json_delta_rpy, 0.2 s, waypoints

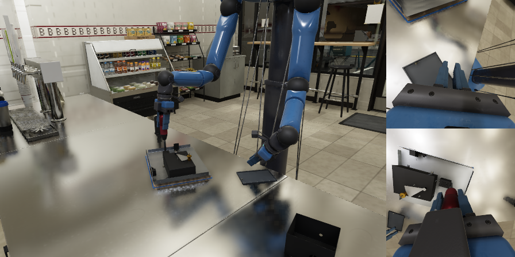R 595 -168 181, 17 1 -99, 0 -100 -1, 36. L 386 204 61, 1 -68 -73, -94 -24 22, 16. Base. Camera 1234 821 597, -60 -72 -35, -76 65 -3

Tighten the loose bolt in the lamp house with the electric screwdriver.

{"right": {"position": {"x": -1.0, "y": -0.3, "z": -4.3}, "rotation": {"roll": 0.2, "pitch": -0.2, "yaw": 0.0}, "grip": 0.00}, "left": {"position": {"x": 0.4, "y": 0.0, "z": -0.1}}, "base": {"forward": 0.0, "left": -0.2, "turn_left": 0.0}}
